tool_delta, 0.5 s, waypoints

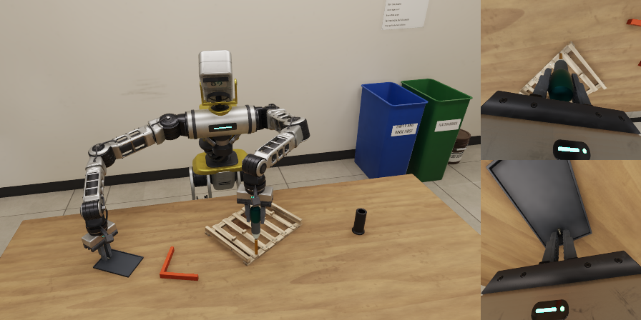R -521 915 923, 0 100 0, -52 0 -86, 10. L 24 751 909, 0 100 0, -97 0 22, 37. Base. Camera 931, -2 50 87, 100 4 0

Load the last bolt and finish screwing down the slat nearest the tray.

R501500501499499500490 L500499507500500500490 B500500500
